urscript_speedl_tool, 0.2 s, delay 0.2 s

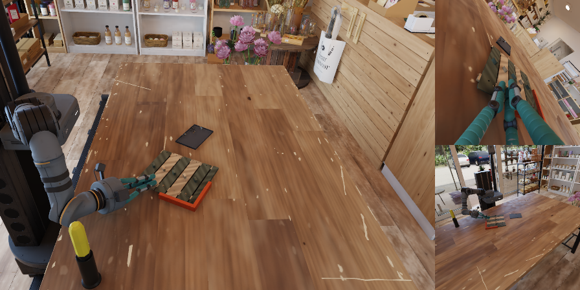R -175 774 819, 62 27 73, 17 -96 21, 9. Base. Camera 802, 4 60 80, 100 -6 0

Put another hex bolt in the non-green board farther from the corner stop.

speedl(in_tool([0.000, 0.000, 0.000, 0.00, 0.00, 0.00]), a=5)
rq_move(224)
set_base([0.000, 0.000, 0.00])
